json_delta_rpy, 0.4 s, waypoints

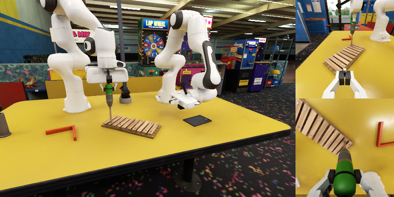R 396 -144 219, -1 0 -100, 0 -100 0, 36. L 452 193 134, 0 -99 -11, -100 0 0, 2. Camera 1155 -174 401, -91 29 -30, 30 95 1

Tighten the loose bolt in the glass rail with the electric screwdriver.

{"right": {"position": {"x": -0.3, "y": -1.1, "z": -4.1}, "rotation": {"roll": 0.2, "pitch": 0.2, "yaw": -0.1}, "grip": 0.00}, "left": {"position": {"x": -0.1, "y": 0.1, "z": 0.1}, "grip": 0.00}}
